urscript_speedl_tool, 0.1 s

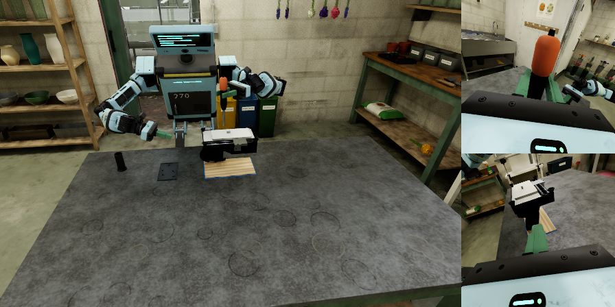R -297 631 1141, 96 28 -5, -6 0 -100, 0. L -39 407 1107, -75 0 -67, -67 -1 75, 29. Base. Camera 1593, 0 54 84, 100 0 0

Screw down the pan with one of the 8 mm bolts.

speedl(in_tool([-0.003, -0.004, 0.006, 0.02, -0.04, 0.03]), a=5) # right
rq_move(255) # right
speedl(in_tool([0.000, 0.000, 0.000, 0.00, 0.00, 0.00]), a=5) # left
rq_move(254) # left
set_base([0.000, 0.000, 0.00])
